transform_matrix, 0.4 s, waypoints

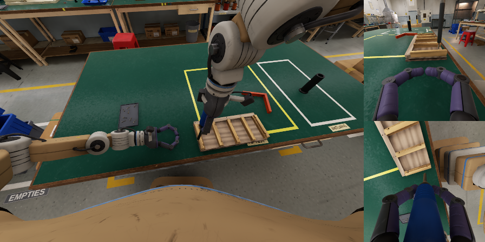R 305 -72 185, 1 5 -100, -99 17 0, 25, tips 0 -20 146, 0 21 147. L 333 12 34, 17 -97 -20, -99 -17 0, 1, tips 0 10 130, 0 -8 130. Base. Head 0 57. Camera 99 1 517, 54 0 -84, 0 -100 0
right matrix: -0.172 -0.985 0.007 0.305 -0.984 0.172 0.048 -0.072 -0.049 0.002 -0.999 0.185; gripper: 0.025; thumb: 0.000 -0.020 0.146; index: 0.000 0.021 0.147
left matrix: 0.033 -0.985 0.169 0.333 -0.196 -0.173 -0.965 0.012 0.980 -0.001 -0.199 0.034; gripper: 0.001; thumb: 0.000 0.010 0.130; index: 0.000 -0.008 0.130
base: 0.000 0.000 0.000
head: 0.001 0.996

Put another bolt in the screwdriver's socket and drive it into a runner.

right matrix: -0.173 -0.985 0.006 0.294 -0.985 0.173 -0.003 -0.094 0.002 -0.006 -1.000 0.173; gripper: 0.010; thumb: 0.000 0.007 0.132; index: 0.000 -0.018 0.125
left matrix: 0.073 -0.985 0.158 0.338 -0.385 -0.174 -0.906 -0.036 0.920 0.005 -0.392 0.056; gripper: 0.003; index: 0.000 -0.009 0.130
